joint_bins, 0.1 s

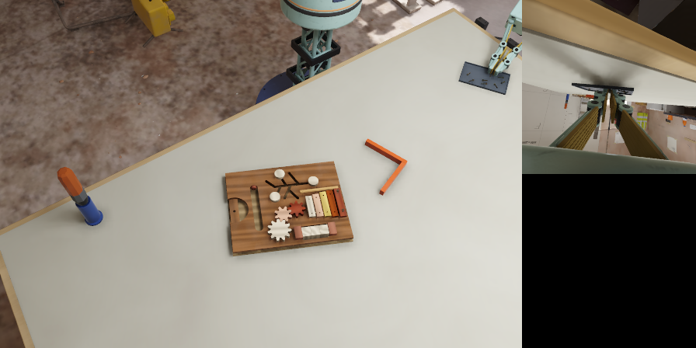R joints -54 81 93 -52 72 -4, 558 300 27, 28 -89 -37, 95 30 1, 6. Torso joints 295. Base. Camera 1098 -937 1103, -47 29 -83, 54 84 -1

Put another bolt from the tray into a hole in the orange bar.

128 125 131 128 128 128 0 128 128 128 128
